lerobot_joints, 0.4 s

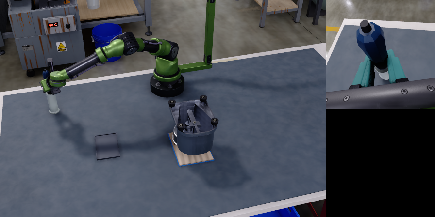R joints 46 56 -41 69 -41 77 -103, 44 -552 141, -74 -24 -63, -31 95 1, 28. Camera 1641 -423 1209, -76 19 -62, 25 97 -2
{"j1.pos": 45.7, "j2.pos": 55.5, "j3.pos": -41.4, "j4.pos": 68.9, "j5.pos": -41.5, "j6.pos": 76.5, "j7.pos": -103.2, "grip.pos": 29}

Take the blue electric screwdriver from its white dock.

{"j1.pos": 45.6, "j2.pos": 51.9, "j3.pos": -42.8, "j4.pos": 66.0, "j5.pos": -43.6, "j6.pos": 82.3, "j7.pos": -109.5, "grip.pos": 0}
